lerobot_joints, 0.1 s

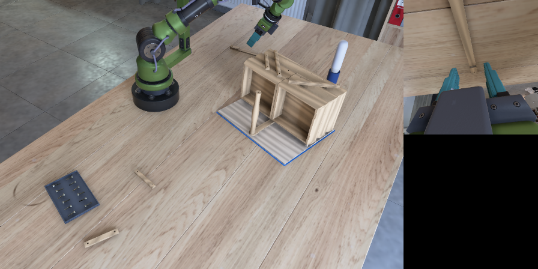R joints -49 53 26 70 -22 86 37, 137 474 826, -46 -4 -89, 9 -100 0, 52. Camera 708 -728 1533, -41 59 -69, 82 57 1
{"j1.pos": -49.2, "j2.pos": 53.1, "j3.pos": 26.2, "j4.pos": 70.1, "j5.pos": -21.7, "j6.pos": 86.4, "j7.pos": 36.5, "grip.pos": 55}

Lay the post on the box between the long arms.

{"j1.pos": -48.1, "j2.pos": 57.1, "j3.pos": 27.0, "j4.pos": 68.2, "j5.pos": -23.3, "j6.pos": 84.7, "j7.pos": 36.3, "grip.pos": 50}
